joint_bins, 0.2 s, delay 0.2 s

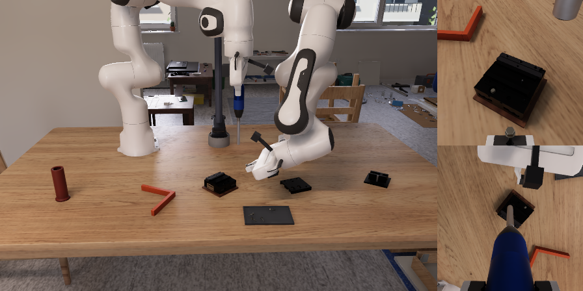R joints 23 -3 26 118 2 63 -32, 413 52 355, 0 2 -100, 98 -18 0, 35. L joints -1 25 18 135 73 59 25, 453 91 98, -27 -84 -47, -95 32 -2, 2. Camera 1541 -49 631, -92 3 -38, 3 100 0

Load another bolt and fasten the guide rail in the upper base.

128 130 128 130 127 124 129 0 119 132 132 141 154 149 109 16
